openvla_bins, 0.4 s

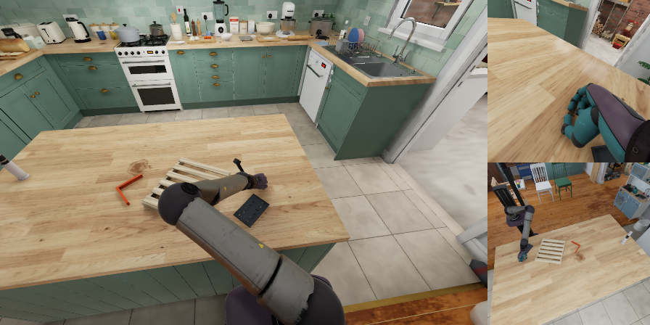R 60 110 985, -14 41 90, 90 -33 28, 2, tips 18 35 106, 18 59 108, 7 44 74, -10 40 66, -21 39 60. Base. Camera 774, 0 -71 -71

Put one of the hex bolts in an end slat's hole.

128 129 129 128 128 128 2 127 129 128 128 127 128 128 128 128 128 128 128 128 128 128 128 128 128
